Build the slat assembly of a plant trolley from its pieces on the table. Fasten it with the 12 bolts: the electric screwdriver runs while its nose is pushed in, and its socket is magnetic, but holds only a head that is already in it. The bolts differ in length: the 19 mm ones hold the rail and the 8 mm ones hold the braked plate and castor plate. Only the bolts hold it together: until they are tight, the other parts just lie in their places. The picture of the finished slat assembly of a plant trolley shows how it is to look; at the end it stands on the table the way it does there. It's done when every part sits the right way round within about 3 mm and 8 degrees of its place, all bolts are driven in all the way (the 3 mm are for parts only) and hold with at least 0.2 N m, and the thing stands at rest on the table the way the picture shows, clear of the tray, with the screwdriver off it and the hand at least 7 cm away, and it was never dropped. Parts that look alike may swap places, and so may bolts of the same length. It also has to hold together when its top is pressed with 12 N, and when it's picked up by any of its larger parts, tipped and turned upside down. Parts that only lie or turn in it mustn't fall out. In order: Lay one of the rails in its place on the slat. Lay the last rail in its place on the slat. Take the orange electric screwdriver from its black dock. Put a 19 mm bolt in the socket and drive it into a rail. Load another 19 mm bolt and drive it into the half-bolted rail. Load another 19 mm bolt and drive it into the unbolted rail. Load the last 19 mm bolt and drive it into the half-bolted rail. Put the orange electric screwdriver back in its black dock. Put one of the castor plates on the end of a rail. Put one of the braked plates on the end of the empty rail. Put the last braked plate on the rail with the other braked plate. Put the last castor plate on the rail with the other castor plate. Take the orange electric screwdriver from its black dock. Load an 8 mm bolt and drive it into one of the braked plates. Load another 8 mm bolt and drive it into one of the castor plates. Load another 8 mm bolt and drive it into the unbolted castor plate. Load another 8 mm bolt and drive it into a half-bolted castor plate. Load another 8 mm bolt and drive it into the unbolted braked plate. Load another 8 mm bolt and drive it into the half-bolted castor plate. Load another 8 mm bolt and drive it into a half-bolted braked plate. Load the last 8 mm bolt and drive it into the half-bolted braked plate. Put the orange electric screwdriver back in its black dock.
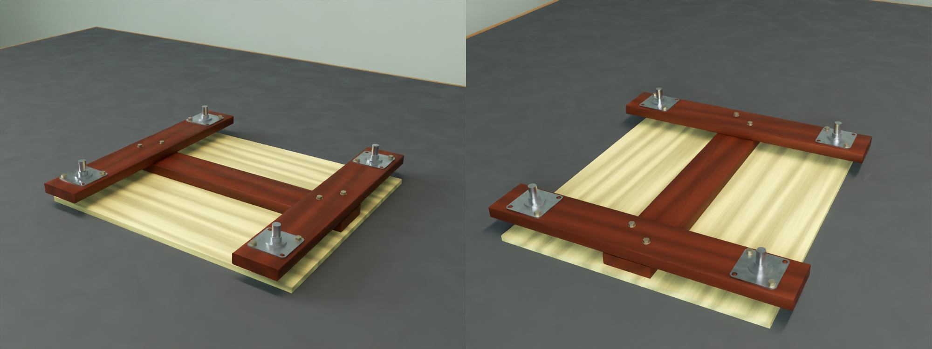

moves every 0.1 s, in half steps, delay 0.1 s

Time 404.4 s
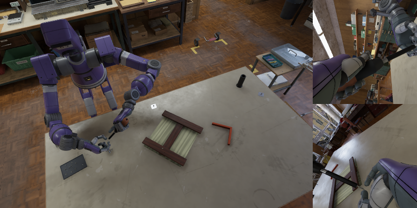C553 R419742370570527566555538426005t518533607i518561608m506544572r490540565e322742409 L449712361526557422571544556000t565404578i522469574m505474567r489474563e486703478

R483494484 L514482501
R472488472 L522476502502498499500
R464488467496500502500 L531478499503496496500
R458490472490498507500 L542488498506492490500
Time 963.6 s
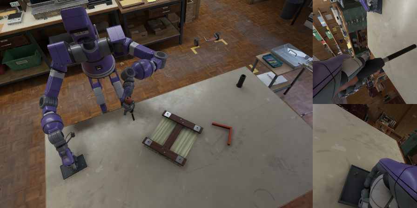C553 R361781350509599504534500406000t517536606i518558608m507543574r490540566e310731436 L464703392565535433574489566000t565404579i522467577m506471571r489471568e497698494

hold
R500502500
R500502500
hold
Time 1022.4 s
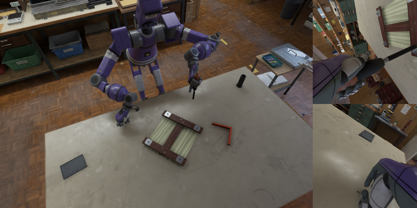C553 R431777416505599491415500448001t517535605i518558607m506544573r490540565e388726476 L560702431567533434572490569000t565404579i521468575m506473568r489472565e591698534

R503518494t501505498m500500497r500500497
R502514499500498500500m500500497r500500497
R501512502t499496503i499504503m500500499r500500499e498496501
R501508502m500501503r500500505
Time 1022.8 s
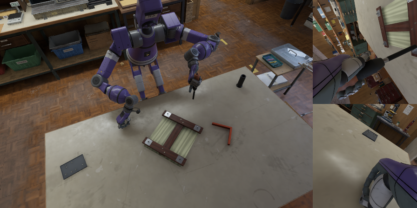C553 R432780414505599491416500446000t518540603i519554605m506544569r490540561e390727476 L560702431567533434572490569000t565404579i521468575m506473568r489472565e591698534

Rr500500505
Rm500501503
R500500500m500500502
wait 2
Rm500500501
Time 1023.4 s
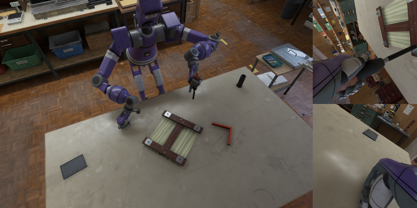C553 R432781414505599491416499446000t517536606i518558608m506544573r490540566e390727476 L560702431567533434572490569000t565404579i521468575m506473568r489472565e591698534

hold
hold
Rm500500501
R500502500
hold
R500504500
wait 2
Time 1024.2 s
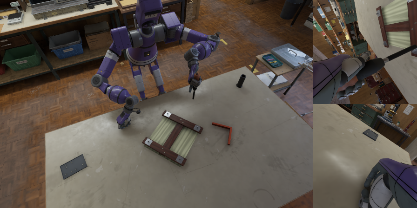C553 R432781414505599491416500446000t517536606i518558608m506544574r490540566e390727476 L560702431567533434572490569000t565404579i521468575m506473568r489472565e591698534

R499502503
R497504504
hold
R499502503
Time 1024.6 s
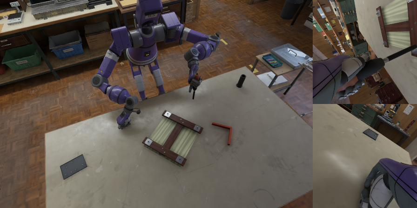C553 R432782414505599491416500446000t517536606i518558608m506544574r490540566e390727476 L560702431567533434572490569000t565404579i521468575m506473568r489472565e591698534

R499502503
Rt500501500i500498500
R498502501t500504500i500496500
hold
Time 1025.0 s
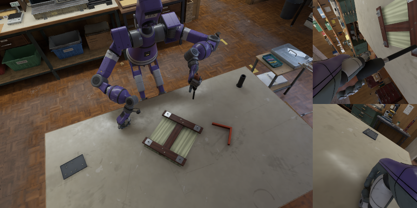C553 R432782415505599491416499446000t517536606i518558607m506544574r490540566e390727476 L560702431567533434572490569000t565404579i521468575m506473568r489472565e591698534

Ri500496500
Rt500503500i500496500
hold
Rt500499500i500499500
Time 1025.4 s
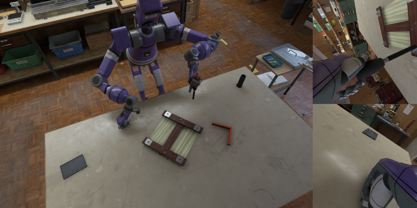C553 R432782415505599491416499446000t517539606i519554608m506544574r490540566e389727476 L560702431567533434572490569000t565404579i521468575m506473568r489472565e591698534

Rt500501498i500498498m500500498r500500498
Rt501502498m500500497r500500497
Rt501504498i501497498m500500497e533580550
Ri501496499m500500497r500500497
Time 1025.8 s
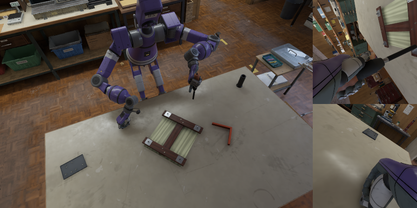C553 R432782415505599491416499446000t517540605i519553607m506544573r490540565e389727476 L560702431567533434572490569000t565404579i521468575m506473568r489472565e591698534

Rm500500497r500500497
Rm500500497
R499498498m500500497r500500497
R500494500i500497499m500500497
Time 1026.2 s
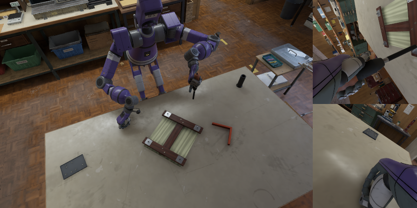C553 R432782415505599491416500446000t518540606i520553607m507544569r490540561e394737483 L560702432567533434572490569000t565404579i521468575m506473568r489472565e591698534

R500488500m500500497r500501498
R500482500m500500497r500501498
R500478500m500501498r500501499
R500474500r500501499
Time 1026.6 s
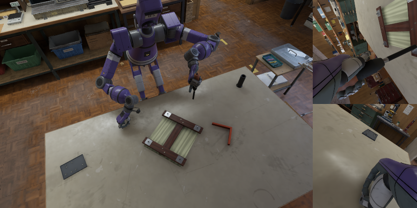C553 R432780415505599491416500446000t518540606i519553608m507544565r490541558e394736482 L560702431567533434572490569000t565404579i521468575m506473568r489472565e591698534

R500476500r500501499
R500482500
Rt500503498
hold
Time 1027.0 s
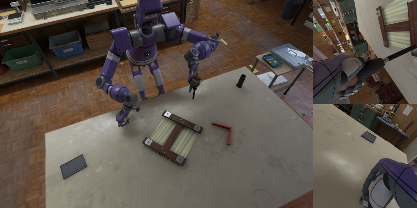C553 R432775415505599491416499446000t518540606i519553608m507545564r490542557e393735481 L560702431567533434572490569000t565404579i521468575m506473568r489472565e591698534

hold
hold
Rr500500501
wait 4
Ri501497498
hold
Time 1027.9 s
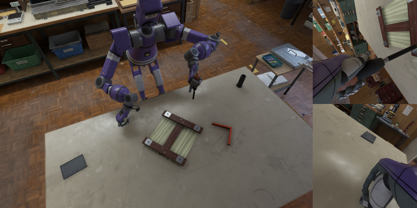C553 R432775415505599491416500446000t518540606i519552608m507545564r490542557e393735481 L560702431567533434572490569000t565404579i521468575m506473568r489472565e591698534

Rt500503499
hold
hold
hold
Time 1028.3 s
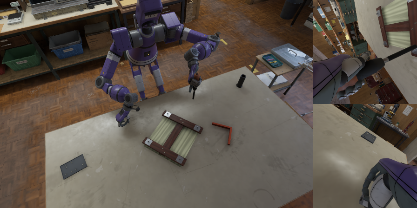C553 R432775415505599491416500446000t518540606i520552608m507545564r490542557e393735481 L560702431567533434572490569000t565404579i521468575m506473568r489472565e591698534

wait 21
R498494501
R498484501 L497498499501502502500
R503468501500496500500 L496498497
R510454502500488500500 L496498497502502504500
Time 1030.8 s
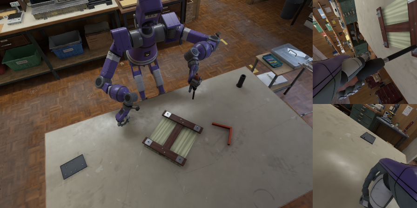C553 R432773415505599491416500446000t518540606i520552608m507545564r490542557e393735481 L560702431567533433573490568000t565404579i521468575m506473568r489472565e591698534

R516452505499478503500 L496500497
R522460507500468504500 L496498497
R526468507501464506500 L495500496504502503500
R526470507501462506500e486478491 L493500495505504504500
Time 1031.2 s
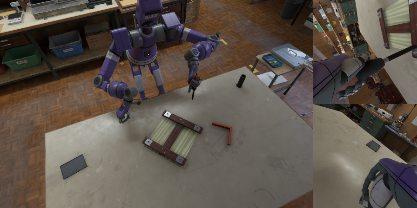C553 R436764416504600492427498432000t518540606i520553608m507545564r490542557e391732479 L559702431566534433573491567000t565404579i521468575m506473568r489472565e591698534

R529472507501460506500 L491500491503504505500
R529472507501460506500 L488498490503504505500
R529472507500462504500 L488498490505506506500
R528472506500462504500 L488500490505506506500
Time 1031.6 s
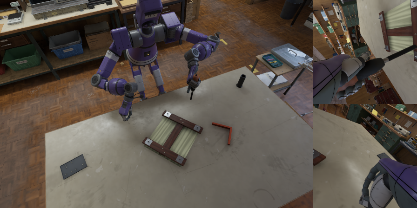C553 R442757418501600493450495414000t518540606i520552608m507545564r490542557e389728478 L557702429562538432576492565000t565404579i521468575m506473568r489472565e590698532

R526474507501462506500 L487500489504506507500
R527474508501462506500 L485498488505508509500
R527474508500462504500 L484498486506508508500
R527478508500464504500 L484498486506508508500
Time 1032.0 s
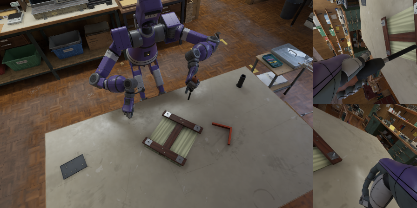C553 R447752419499600494473494404000t518540606i520552608m507545564r490542557e387725476 L554703426558543430579493561000t565404579i521468575m506473568r489472565e590697530

R527478508500462504500e490480494 L483502484506508508500
R526480507500462504500 L483502484506508508500
R526482507497462504500 L483500484507508510500
R529482507497462504500 L484498486507508510500
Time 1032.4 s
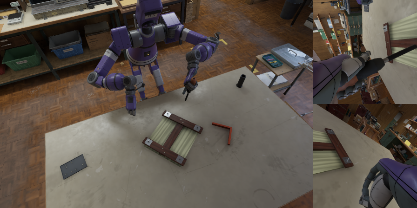C553 R452748421496600493501493400000t518540606i520552608m507545564r490542557e385721475 L550703423551549429583495556000t565404579i521468575m506473568r489472565e588696526

R527484508497462504500 L483498484505510509500
R527486508497460504500 L483498484505508509500
R527488508497462504500 L484498483506508508500
R527488508497462504500 L484498483507508510500
